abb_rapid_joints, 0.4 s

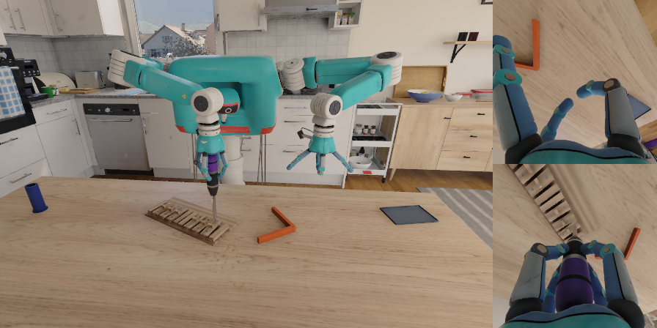R joints 99 16 -92 76 102 -74 -3, 446 36 194, 1 -1 -100, 18 98 -1, 29, tips 0 -21 123, 21 0 122, 0 22 122, -22 0 122. L joints 59 87 -71 128 -95 73 -125, 344 361 165, 0 0 -100, -100 0 0, 12, tips 0 13 111, 96 0 109, 0 -13 111, -96 0 108. Torso joints 473. Base. Camera 1140 234 535, -91 -12 -40, -13 99 -2
T_ROB_R: MoveAbsJ [99.4,15.8,-92.0,75.9,101.8,-73.6,-2.7], vmax, fine, tool0;
T_ROB_R: g_MoveTo 29.1;
T_ROB_R: Set_thumb [0.0,-20.7,122.6];
T_ROB_R: Set_index [20.5,0.0,121.8];
T_ROB_R: Set_middle [0.0,21.8,122.1];
T_ROB_R: Set_ring [-21.6,0.0,122.2];
T_ROB_L: MoveAbsJ [59.2,87.3,-71.3,127.7,-95.2,73.2,-125.3], vmax, fine, tool0;
T_ROB_L: g_MoveTo 12.4;
T_ROB_L: Set_thumb [0.0,12.9,111.0];
T_ROB_L: Set_index [95.9,0.0,108.6];
T_ROB_L: Set_middle [0.0,-12.9,111.4];
T_ROB_L: Set_ring [-96.1,0.0,108.3];
Set_torso [473.5];
Set_base [0.0,0.0,0.0];

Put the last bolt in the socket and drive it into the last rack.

T_ROB_R: MoveAbsJ [98.8,15.7,-92.3,76.0,101.2,-73.2,-2.5], vmax, fine, tool0;
T_ROB_R: g_MoveTo 14.1;
T_ROB_R: Set_thumb [-2.0,-2.6,113.5];
T_ROB_R: Set_index [0.6,10.0,111.8];
T_ROB_R: Set_middle [-9.0,-10.2,102.1];
T_ROB_R: Set_ring [10.3,9.0,101.3];
T_ROB_L: g_MoveTo 12.2;
T_ROB_L: Set_thumb [0.0,12.8,111.4];
T_ROB_L: Set_index [95.9,0.0,108.5];
T_ROB_L: Set_middle [0.0,-13.0,111.3];
T_ROB_L: Set_ring [-95.7,0.0,109.0];
Set_base [0.1,0.0,0.0];
